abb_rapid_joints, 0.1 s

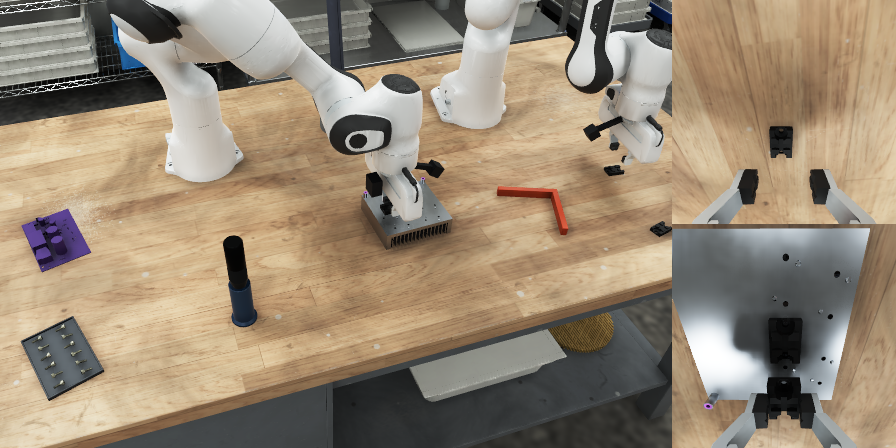R joints -22 41 60 134 -60 40 -188, 412 -21 74, 0 0 -100, 100 5 0, 24. L joints -50 12 14 158 -15 11 62, 383 565 57, 1 0 -100, -99 11 -1, 44. Camera 1307 -427 917, -70 22 -68, 30 95 0
T_ROB_R: MoveAbsJ [-21.5,40.5,59.9,134.1,-60.1,40.3,-188.3], vmax, fine, tool0;
T_ROB_R: g_MoveTo 24.3;
T_ROB_L: MoveAbsJ [-50.3,12.2,14.2,157.8,-15.2,10.6,62.1], vmax, fine, tool0;
T_ROB_L: g_MoveTo 43.8;

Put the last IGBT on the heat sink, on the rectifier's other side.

T_ROB_R: MoveAbsJ [-20.3,41.4,58.5,133.6,-61.3,39.8,-187.6], vmax, fine, tool0;
T_ROB_R: g_MoveTo 0.0;
